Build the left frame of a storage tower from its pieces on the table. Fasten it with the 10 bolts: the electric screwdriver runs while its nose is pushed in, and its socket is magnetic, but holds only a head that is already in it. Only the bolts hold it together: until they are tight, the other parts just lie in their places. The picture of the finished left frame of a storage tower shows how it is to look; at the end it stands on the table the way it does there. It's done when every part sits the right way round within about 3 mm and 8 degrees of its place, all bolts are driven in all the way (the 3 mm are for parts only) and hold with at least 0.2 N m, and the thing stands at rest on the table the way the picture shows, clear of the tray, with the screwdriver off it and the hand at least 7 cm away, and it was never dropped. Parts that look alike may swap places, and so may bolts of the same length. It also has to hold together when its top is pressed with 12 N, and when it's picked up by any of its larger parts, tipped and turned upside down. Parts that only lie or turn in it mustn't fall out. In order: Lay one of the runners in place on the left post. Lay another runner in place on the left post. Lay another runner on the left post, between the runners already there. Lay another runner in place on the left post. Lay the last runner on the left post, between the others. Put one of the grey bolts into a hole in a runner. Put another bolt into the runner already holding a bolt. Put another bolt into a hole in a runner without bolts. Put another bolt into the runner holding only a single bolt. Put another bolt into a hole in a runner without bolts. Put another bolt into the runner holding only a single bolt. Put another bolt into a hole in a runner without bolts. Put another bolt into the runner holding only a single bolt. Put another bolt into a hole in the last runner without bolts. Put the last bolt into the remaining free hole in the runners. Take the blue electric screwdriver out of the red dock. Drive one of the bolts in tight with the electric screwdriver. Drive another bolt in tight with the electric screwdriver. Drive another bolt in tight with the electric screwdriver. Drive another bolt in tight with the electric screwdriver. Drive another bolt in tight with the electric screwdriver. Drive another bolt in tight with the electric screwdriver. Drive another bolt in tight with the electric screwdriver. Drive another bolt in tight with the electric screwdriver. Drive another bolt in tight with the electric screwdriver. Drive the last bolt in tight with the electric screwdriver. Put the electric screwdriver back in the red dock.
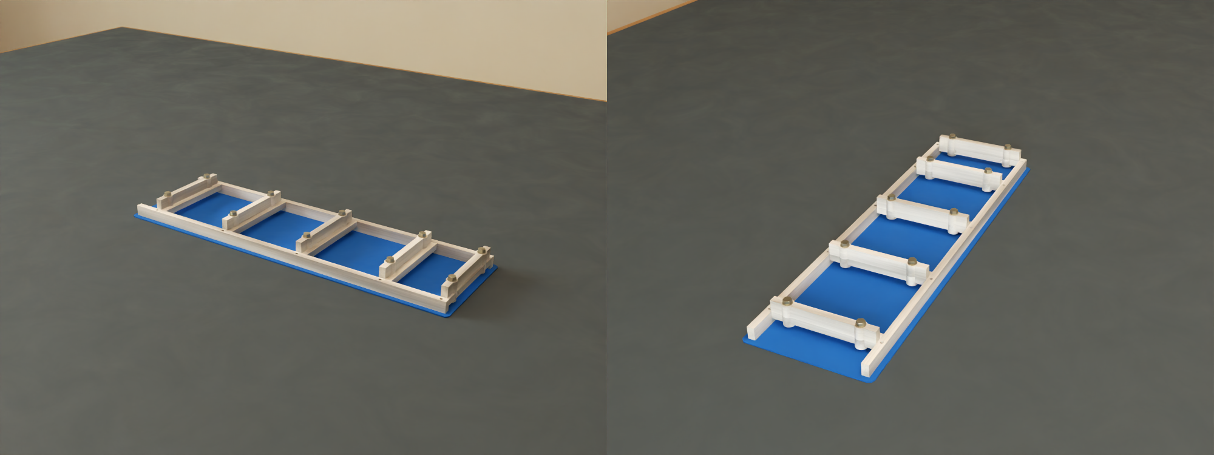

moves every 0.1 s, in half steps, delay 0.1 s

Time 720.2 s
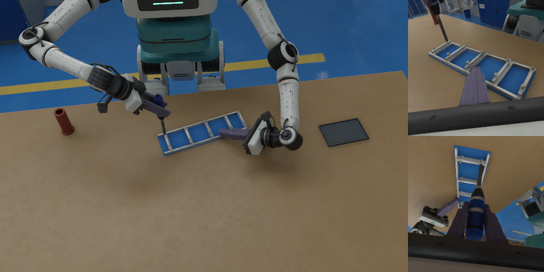C551 R449755481560577522465500594030e350705512 L494785479420540544548501588000e549737521

hold
hold
hold
hold
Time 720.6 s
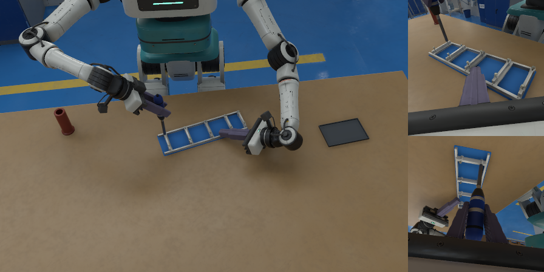C551 R449755481560577522465500594030e350705512 L494785479420540544548500588000e549737521

hold
hold
hold
hold
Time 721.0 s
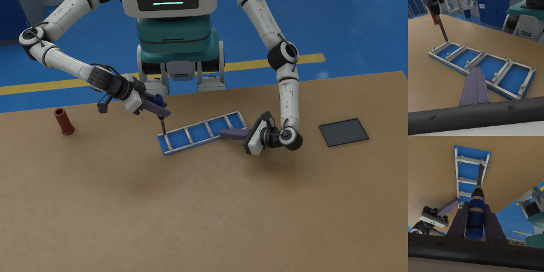C551 R449755481560577522466500594030e350705512 L494785479420540544548500588000e549737521

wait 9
R500508498
R500510498
hold
R500510498
R500510500
